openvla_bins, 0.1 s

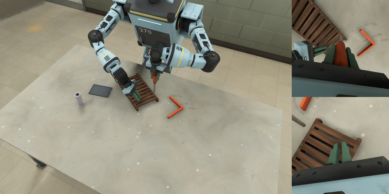R -50 9 1389, 53 72 45, -36 67 -65, 10. L 58 -124 1313, 0 65 76, 90 34 -28, 29. Base. Camera 1118, 0 -65 -76

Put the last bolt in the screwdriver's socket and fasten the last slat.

120 125 129 118 105 119 23 128 127 127 128 128 128 0 128 128 128
